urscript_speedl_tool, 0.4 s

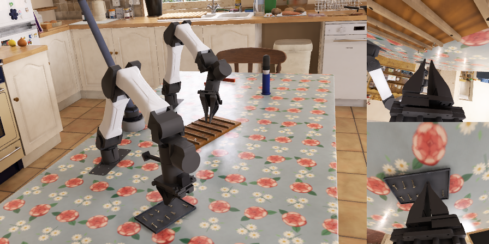R -94 608 894, 3 100 -3, 70 0 72, 2. L 58 558 1359, -25 68 -69, 95 5 -30, 12. Camera 1389, -3 38 92, 100 7 0

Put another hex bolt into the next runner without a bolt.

speedl(in_tool([-0.004, 0.079, -0.088, -0.18, -0.14, -0.24]), a=5) # right
rq_move(255) # right
speedl(in_tool([-0.109, -0.053, 0.004, 0.48, -0.37, -0.10]), a=5) # left
rq_move(214) # left
